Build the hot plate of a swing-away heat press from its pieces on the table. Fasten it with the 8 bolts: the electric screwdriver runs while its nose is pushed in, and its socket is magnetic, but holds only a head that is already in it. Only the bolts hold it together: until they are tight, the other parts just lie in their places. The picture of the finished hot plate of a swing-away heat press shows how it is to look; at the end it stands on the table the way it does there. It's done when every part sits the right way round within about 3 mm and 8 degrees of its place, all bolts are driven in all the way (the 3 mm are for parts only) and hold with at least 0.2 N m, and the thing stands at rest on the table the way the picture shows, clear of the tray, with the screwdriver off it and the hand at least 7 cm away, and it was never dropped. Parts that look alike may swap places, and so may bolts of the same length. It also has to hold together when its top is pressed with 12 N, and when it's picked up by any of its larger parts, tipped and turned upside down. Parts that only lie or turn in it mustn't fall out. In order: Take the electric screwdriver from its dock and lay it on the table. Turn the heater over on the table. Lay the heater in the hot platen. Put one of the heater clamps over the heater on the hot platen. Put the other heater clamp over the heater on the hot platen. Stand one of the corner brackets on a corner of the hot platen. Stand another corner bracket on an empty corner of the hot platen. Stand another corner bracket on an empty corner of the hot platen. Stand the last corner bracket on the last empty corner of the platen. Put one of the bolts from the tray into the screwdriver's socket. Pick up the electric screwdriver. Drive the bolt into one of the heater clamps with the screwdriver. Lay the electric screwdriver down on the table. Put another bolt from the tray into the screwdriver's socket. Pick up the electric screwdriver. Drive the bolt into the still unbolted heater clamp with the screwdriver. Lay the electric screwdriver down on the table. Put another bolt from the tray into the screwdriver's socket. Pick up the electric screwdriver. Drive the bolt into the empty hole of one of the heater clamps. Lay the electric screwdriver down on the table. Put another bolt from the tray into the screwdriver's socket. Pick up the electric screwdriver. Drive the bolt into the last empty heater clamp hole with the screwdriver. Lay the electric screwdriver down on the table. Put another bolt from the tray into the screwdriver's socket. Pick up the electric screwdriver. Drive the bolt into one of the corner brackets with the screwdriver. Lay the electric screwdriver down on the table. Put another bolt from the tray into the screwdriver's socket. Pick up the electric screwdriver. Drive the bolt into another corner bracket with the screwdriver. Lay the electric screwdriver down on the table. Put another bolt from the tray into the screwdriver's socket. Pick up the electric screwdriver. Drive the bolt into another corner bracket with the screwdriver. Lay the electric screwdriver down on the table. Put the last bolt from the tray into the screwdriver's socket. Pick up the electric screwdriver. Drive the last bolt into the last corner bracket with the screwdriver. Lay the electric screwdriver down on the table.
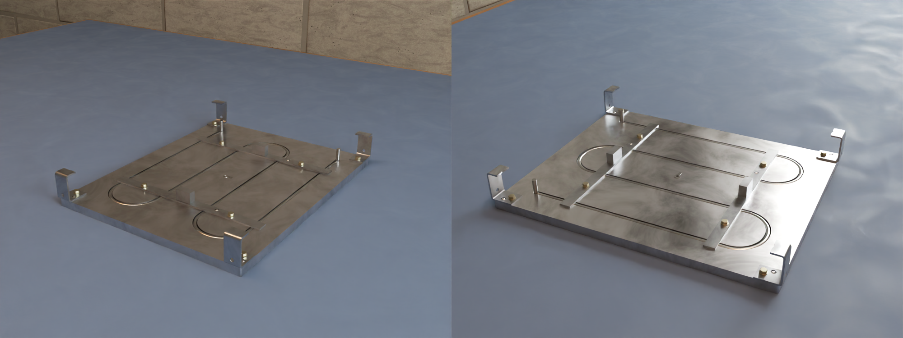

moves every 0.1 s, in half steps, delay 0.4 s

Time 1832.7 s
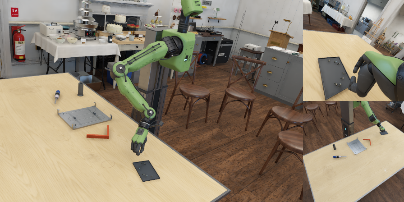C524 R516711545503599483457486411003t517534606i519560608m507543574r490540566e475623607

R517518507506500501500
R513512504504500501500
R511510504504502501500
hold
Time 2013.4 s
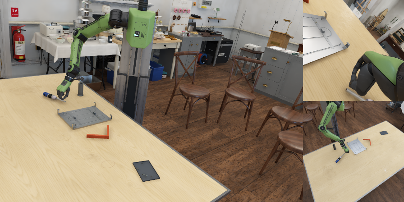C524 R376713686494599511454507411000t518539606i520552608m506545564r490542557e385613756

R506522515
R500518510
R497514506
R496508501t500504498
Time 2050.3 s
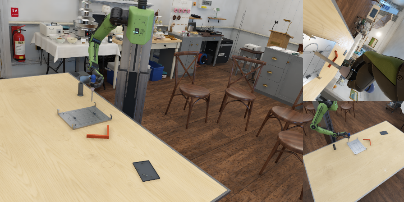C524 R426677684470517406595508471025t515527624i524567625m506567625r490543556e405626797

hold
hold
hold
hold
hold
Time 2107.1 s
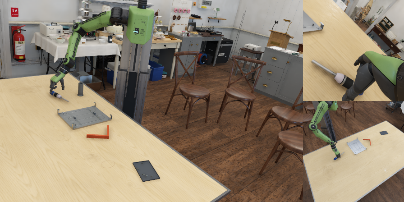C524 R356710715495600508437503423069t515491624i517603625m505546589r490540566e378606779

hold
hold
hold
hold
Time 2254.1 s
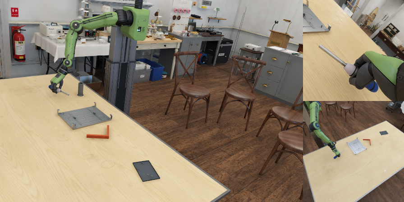C524 R356713714495600504447500415006t515537622i522558624m507558622r490543556e374601770

R500514498
R500510500500500500500m498489494
hold
hold
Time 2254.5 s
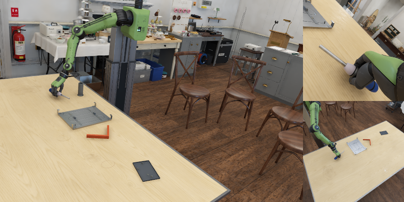C524 R357720714493600503448499414006t515537622i522558624m507558622r490543556e377611775

hold
Rm499488493
hold
R500500500t501517494i499492498m499490495
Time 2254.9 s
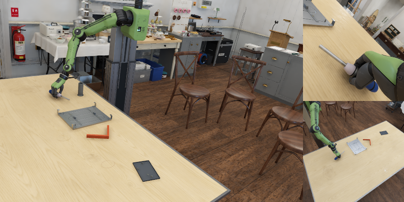C524 R357722714493600502449498414006t515537622i522558624m507558622r490543556e378615776

Rt500507498i500497499m499496498
R502498500t500499500i500501500m499500500
Rt500499500i500502500m500502500
Rt500498500i500502500m500502500
R500498500
Ri500501500m500501499
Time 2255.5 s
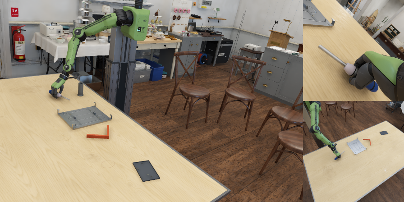C524 R357722713493600502448498414008t515536623i522559624m507558623r490543556e379615776

hold
Rt500499500i499501500m500501499
Rt500498499i499502500
hold
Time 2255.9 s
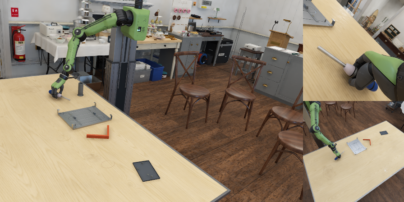C524 R357722713493600502449498414013t515534623i523562624m507562623r490543556e379615776

hold
Rt500497500i500504500m499501499r500500501
Rt500494501i501506501m499504501r500499505
Rt500492502i502509501m499507502
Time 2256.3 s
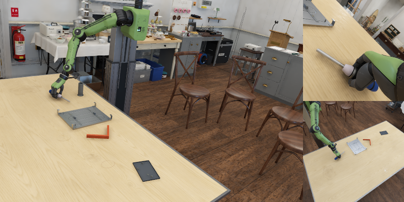C524 R357722713493600502449498414017t515532623i522564624m507564623r490543556e379615776

Rt500487501i503515500m499512501r500499505
Rt500487501i502514500m499510501r500499505
Ri500503500m500505500r500499505
Rt500497500i499499501m500502501r500499503
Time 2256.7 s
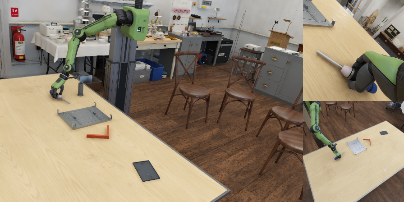C524 R357722713493600502448498414027t515526623i522568624m507568624r490542559e379615776

Rt500494500i499502501m501506501r500499502
Rm500506500
Rt500496500
Rt501500500i500502500
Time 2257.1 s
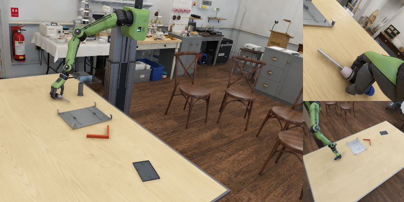C524 R357722713493600502449498414051t515513624i524580625m506578625r490541565e378615776

Rt500501500
Ri501502499
Rt500501500
hold
Ri500499500
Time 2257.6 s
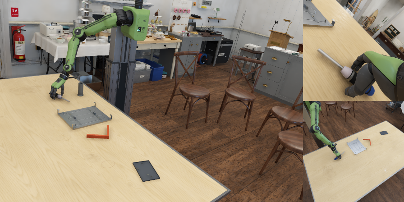C524 R357722713493600502449498414059t515509624i523583626m506584625r490540566e379615776

Rt500501500
hold
R500494498
R500482498
R500468498
R500454500502500500500
R500450500504502501500
R502458502
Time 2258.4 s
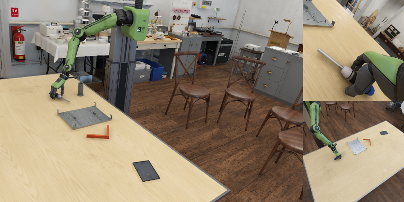C524 R357721714493600502448498414058t515510624i524583625m506584625r490540566e378614776

R502474502
R502488502502500500500
hold
R500498502
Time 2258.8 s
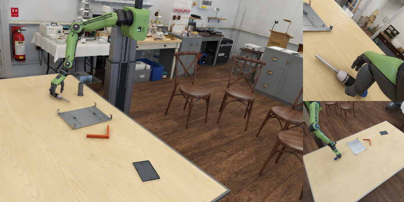C524 R357713713493600504448499415058t515510624i524583625m506584625r490540566e374603771

hold
hold
hold
hold
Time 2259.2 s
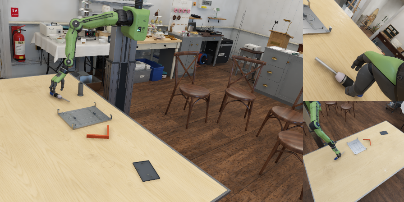C524 R357710713493600505448500415058t515510624i524583625m506584625r490540566e374598767

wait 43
Ri499500501
Rt501509497i497496501m500492498
Rt503525486i495484503m499478487
Rt505531467i494474501m499463466
Rt504522464i497472498m500471458
Rt503509471i499482497m501485466
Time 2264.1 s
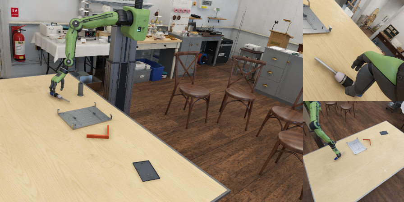C524 R357709713493600505448501415058t515510624i524583625m506584625r490540566e374597767

Rt501502487i500493499
Rt500501495i500495499m501499494
Rt500500497m500500498
Ri500497499
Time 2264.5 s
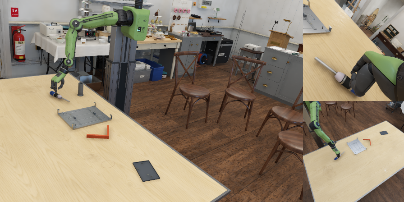C524 R357709713493600505448501415000t520543595i517559627m505547592r490540566e374597767

Rm500500499
hold
hold
hold
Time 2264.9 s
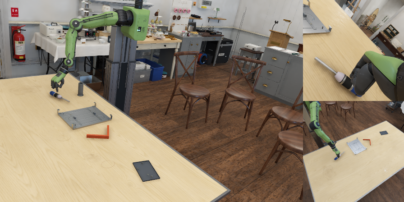C524 R357709713493600505448501415000t521545581i517549625m506544575r490540566e374597767

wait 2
R503498494500498500500
R509490481500492502500
R521482463499486506500
R537478448501476508500
R555478440501470508500
R572482445501466504500
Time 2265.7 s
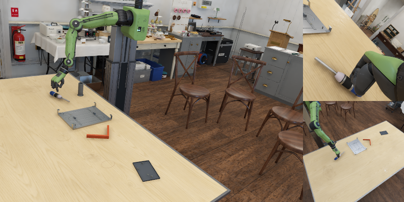C524 R357709713493600505448501415000t521544580i517548624m506544574r490540566e374597767

R582488457502466500500
R584494472503466496500
R580498481503466494500
R577502491503466494500
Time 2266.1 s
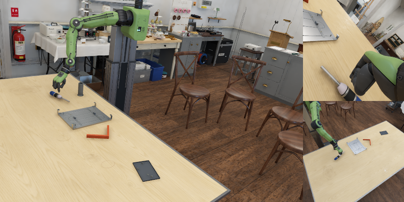C524 R364705703487599504462499408000t521544580i517548625m506544574r490540566e375595761

R575504499503466494500
R578506507501466492500
R577508515502466490500
R575512525502468488500
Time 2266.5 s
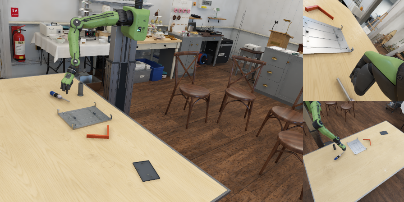C524 R380704696488599502486500401000t521544580i517548625m506544574r490540566e377595758

R567516536502472488500
R552518537502480490500
R537514531501488492500
R517508517501494494500
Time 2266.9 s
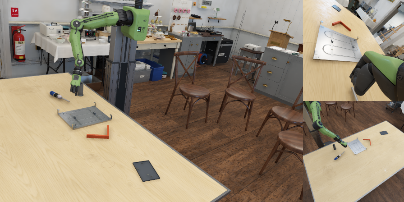C524 R396705697492600501510502401000t521544580i517548625m506544574r490540566e377598760

hold
R500500500
hold
R500500500
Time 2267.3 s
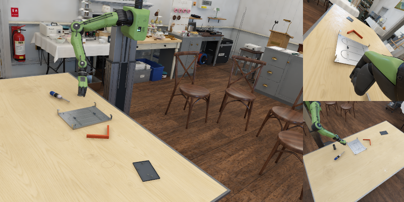C524 R408708704499600501526501403000t521544580i517548625m506544574r490540566e376603765

hold
B502500500
B506500500
B512500500
B518500502
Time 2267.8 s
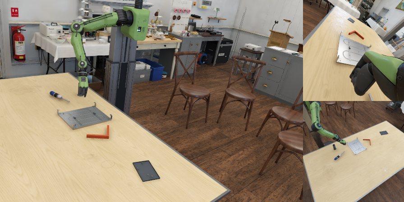C524 R409709704500600501527501404000t521544580i517548625m506544574r490540566e376604766

R505500497 B523500504
R509498497500498500500 B528500506
R509498497 B534501506
B539501506
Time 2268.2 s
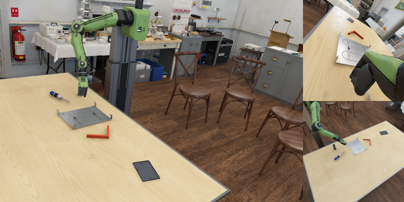C524 R409708703500600501525501403000t521544580i517548625m506544574r490540566e377604765

R505500497 B543501505
R502500498 B548501504
R500500502 B552501503
B556501502
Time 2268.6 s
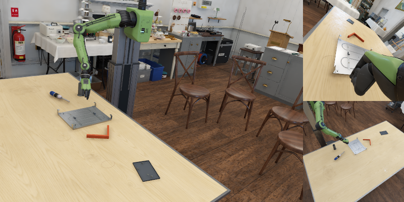C524 R417708692501600501526500403000t521544580i517548625m506544574r490540566e383604756

R498502502 B560502501
R498502500500502500500 B564502500
R498502500 B567501498
R496502501502502502500 B569501496
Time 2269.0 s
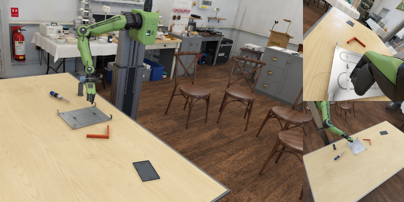C524 R428708676500600501526501403000t521544580i517548625m506544574r490540566e395604740

R493502503 B571501496
B574501496
B576501495
R500500500 B577501495
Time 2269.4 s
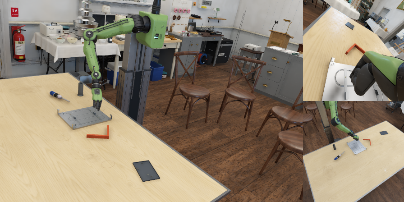C524 R443709654500600501525501403000t521544580i517548625m506544574r490540566e410604719

R498500500 B577500494
R498500502500502500500 B577500494
R498500502 B578500495
R502500498 B578500497
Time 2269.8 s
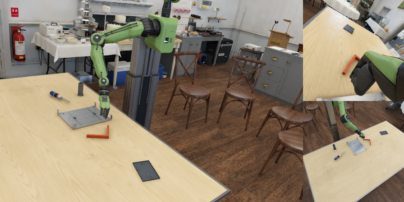C524 R460709630500600501524501403000t521544580i517548625m506544574r490540566e427604695

B577500496
R502500498500498500500 B575500497
B574500496
B572500496
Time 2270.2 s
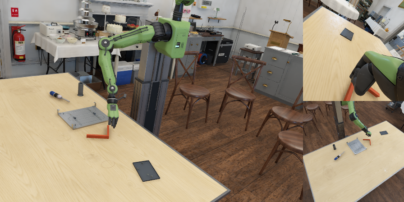C524 R476709604500600502522502402000t521544580i517548625m506544574r490540566e445604670

B570500497
B567500497
B564500497
B560500497
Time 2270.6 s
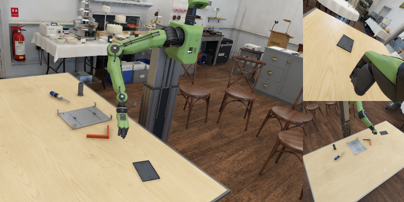C524 R493709579500600501522501402000t521544580i517548625m506544574r490540566e462604645

R500498502 B557500498
B553500498
B548500498
R502500500 B544500498
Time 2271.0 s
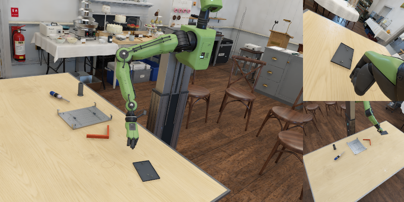C524 R508709556500600502521502402000t521544580i517548625m506544574r490540566e477604622

B539500498
B534500498
R500498500 B529500499
B524500499
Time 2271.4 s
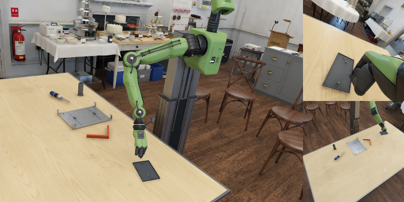C524 R519709539500600502521502402000t521544580i517548625m506544574r490540566e489604604

B518500499
B512500500
R502498500 B507500500
hold
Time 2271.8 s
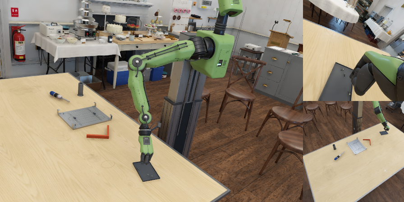C524 R526709527500600501520501402000t521544580i517548625m506544574r490540566e497604592

hold
R502500500500498500500
hold
R502500500500500500500
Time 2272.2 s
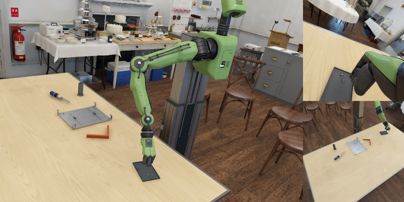C524 R528708524500600501520501402000t521544580i517548625m506544574r490540566e500604587

hold
R500500500
hold
hold
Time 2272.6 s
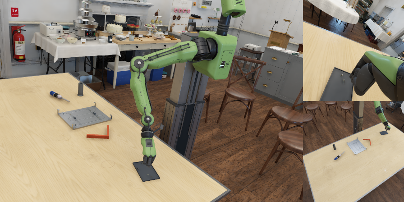C524 R529708524500600501521501402000t521544580i517548625m506544574r490540566e500604587

R500500500
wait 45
R500508502498500500500
R499516504496500497500
R503528505494500497500
R509536508492500497500
R515538509492500497500
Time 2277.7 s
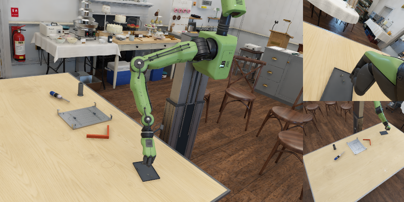C524 R529708524500600501520501402000t521544580i517548625m506544574r490540566e500604587

R517532507494500497500
R515526505496500497500
R512520502496500499500
R508516501
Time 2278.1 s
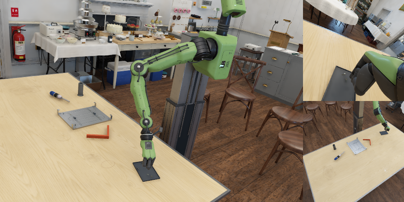C524 R529714525502600497520497402000t521544580i517548625m506544574r490540566e502612593

R502512500
R498508498498500500500
R496502497
R494500497
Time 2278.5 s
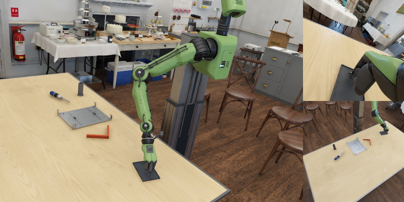C524 R532719526503600494521493402000t521544580i517548625m506544574r490540566e506620598

R494500497
R495500493
R493500493498502500500
R491500490
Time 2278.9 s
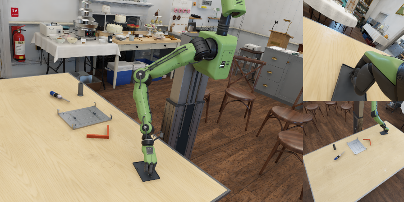C524 R532721525503600493521492402000t521544580i517548624m506544574r490540566e508623599

R491500492i500498499
R489500494
R489500494i500501500
R489500496i500500501
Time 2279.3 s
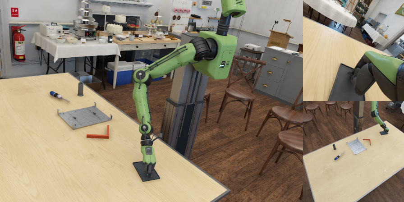C524 R531721524503600492520491402000t521544580i517548624m506544574r490540566e508623599

R488500498i500499500
R487500502i500499500
R487500502i500501500
R489500504
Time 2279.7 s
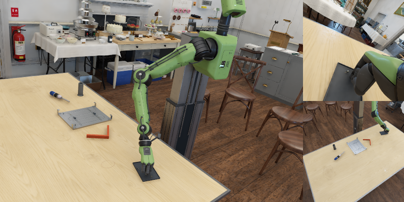C524 R529721523504600491519491402000t521544580i518546624m506544574r490540566e508623598

R489500506
R490500509502498500500
R492498509i500502501
R497494506502500500500
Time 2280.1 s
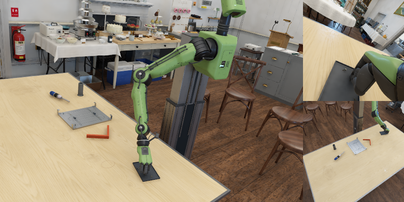C524 R526721523504600491520491402000t521544580i518546624m506544574r490540566e507622598

R500490500
R497482495502500500500i499501500
R493474495504500501500
R485466495506500501500
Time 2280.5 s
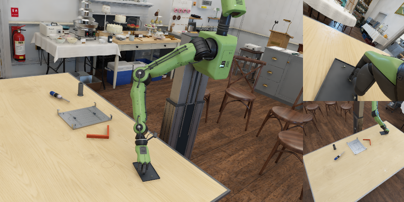C524 R524721524503600492521492402000t521544580i518546624m506544574r490540566e506621598

R477462494508500501500
R477464494510500502500
R481470495508500501500
R490482496506500501500
